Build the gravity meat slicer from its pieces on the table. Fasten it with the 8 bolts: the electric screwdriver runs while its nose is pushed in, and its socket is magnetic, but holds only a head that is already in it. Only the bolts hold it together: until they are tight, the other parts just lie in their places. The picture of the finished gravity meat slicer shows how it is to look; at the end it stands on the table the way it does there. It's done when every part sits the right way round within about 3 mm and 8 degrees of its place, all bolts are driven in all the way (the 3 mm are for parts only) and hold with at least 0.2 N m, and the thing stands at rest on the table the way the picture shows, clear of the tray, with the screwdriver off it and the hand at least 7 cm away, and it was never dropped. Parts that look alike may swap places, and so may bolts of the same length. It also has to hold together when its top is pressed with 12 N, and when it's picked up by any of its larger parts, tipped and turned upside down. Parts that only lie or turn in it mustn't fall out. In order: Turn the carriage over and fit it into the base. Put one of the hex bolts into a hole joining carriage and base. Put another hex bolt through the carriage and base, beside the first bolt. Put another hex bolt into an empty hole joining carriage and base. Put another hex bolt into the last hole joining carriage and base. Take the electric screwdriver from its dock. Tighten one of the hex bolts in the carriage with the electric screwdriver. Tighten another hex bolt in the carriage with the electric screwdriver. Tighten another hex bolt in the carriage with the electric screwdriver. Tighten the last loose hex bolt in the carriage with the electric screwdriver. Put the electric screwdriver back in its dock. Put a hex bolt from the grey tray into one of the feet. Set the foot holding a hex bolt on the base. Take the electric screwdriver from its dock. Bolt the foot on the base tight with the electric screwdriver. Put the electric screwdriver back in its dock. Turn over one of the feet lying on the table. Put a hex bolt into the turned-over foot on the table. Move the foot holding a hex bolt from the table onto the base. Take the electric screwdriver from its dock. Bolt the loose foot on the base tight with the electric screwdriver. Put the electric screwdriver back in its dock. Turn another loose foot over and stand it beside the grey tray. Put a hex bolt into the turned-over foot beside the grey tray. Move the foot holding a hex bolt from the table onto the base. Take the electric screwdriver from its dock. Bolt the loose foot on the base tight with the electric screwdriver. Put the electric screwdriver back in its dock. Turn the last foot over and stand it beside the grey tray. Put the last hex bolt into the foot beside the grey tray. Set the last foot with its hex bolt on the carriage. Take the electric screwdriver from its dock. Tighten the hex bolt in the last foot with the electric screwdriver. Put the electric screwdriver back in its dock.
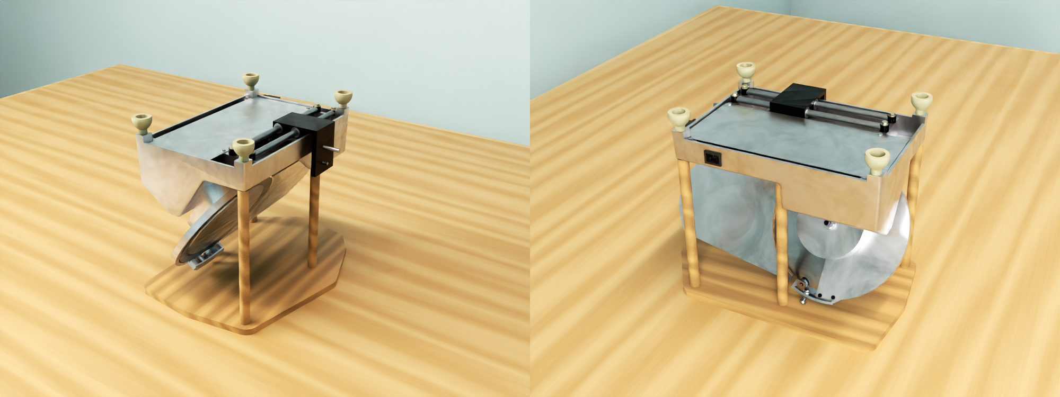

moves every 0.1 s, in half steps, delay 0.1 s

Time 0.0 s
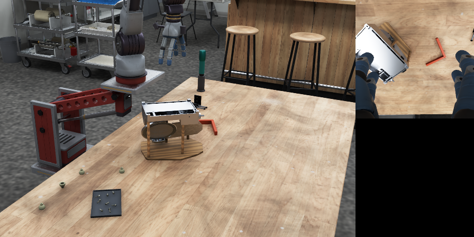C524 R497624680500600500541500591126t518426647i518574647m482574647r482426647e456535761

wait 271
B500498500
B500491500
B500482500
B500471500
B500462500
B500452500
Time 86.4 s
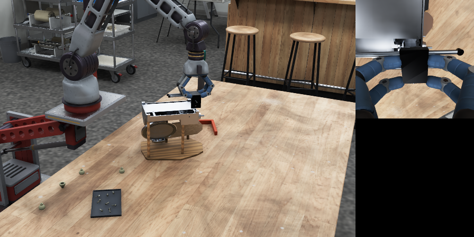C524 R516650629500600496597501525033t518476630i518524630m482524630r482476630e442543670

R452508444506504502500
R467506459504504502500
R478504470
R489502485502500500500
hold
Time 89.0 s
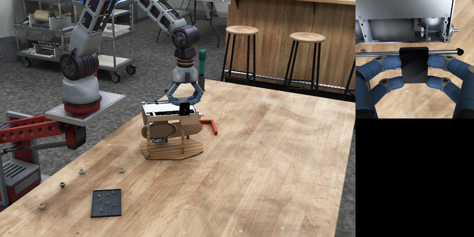C524 R508652620499600501597501522033t518475630i518524630m482524630r482476630e440543665

hold
hold
hold
hold
hold
hold
hold
hold
hold
hold
Ri500488494
hold
hold
hold
hold
Rr500512495
hold
hold
hold
hold
hold
hold
hold
hold
Ri500489495
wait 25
R500500502i500488495m500488495
R498506506
R495512512
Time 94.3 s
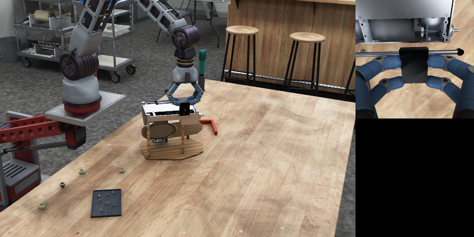C524 R508652620499600501597501522033t518475630i518524630m482524630r482476630e440543665

R492524521502502500500
R492532529
R492536529
R492532523502500500500
R495526516
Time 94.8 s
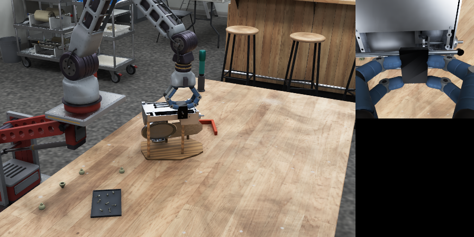C524 R506658625499600501598501522033t518475630i518524630m482524630r482476630e440543666

R497520510
R498514506
R498510502
R500504502
hold
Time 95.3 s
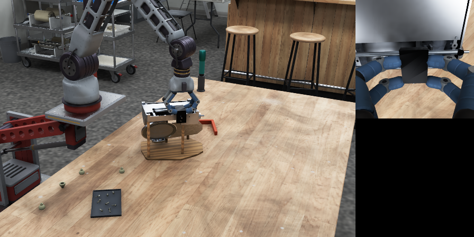C524 R506663628499600502598500522033t518475630i518524630m482524630r482476630e442544666

hold
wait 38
R498500504
R498502506
R500502506498500500500
R500506502
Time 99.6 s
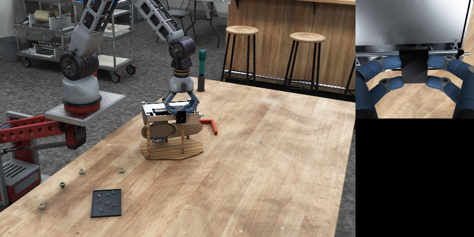C524 R505664628499600502598500522033t518475630i518524630m482524630r482476630e442544666

R500508502
R500510500
R500506500
R500504500
R500502500
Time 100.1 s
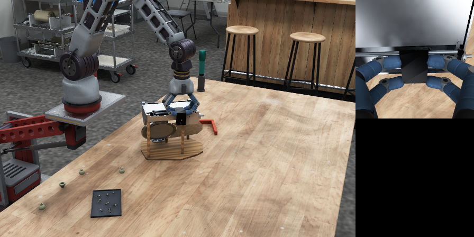C524 R505666629499600501598501522033t518475630i518524630m482524630r482476630e442544666

hold
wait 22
R500502500
R500504500
hold
hold
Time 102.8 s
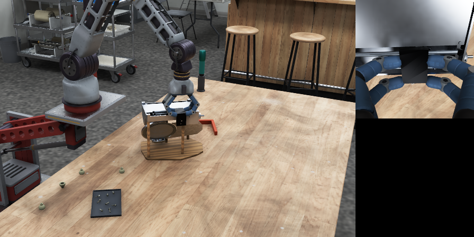C524 R506667629499600501598501522033t518475630i518524630m482524630r482476630e443544665

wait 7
R500500500t500505498i500491497m500491497r500509497
Rt500502499i500497499m500497499r500503499
Rt500499500i500500501m500500501r500500501
Ri500501500m500501500r500499500
Rt500499500
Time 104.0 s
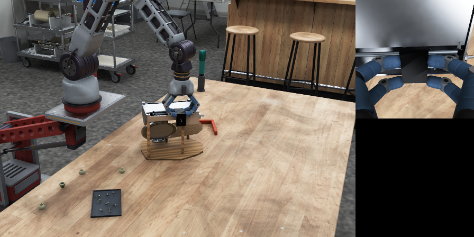C524 R506667629499600501598501522035t518474630i518525631m482525631r482474631e443544665

Rt500499500i500501499m500501499r500499499
Rt500497500i500503499m500503499r500497499
Rt500493501i500507500m500506500r500494500
Rt500495500
Ri500504500
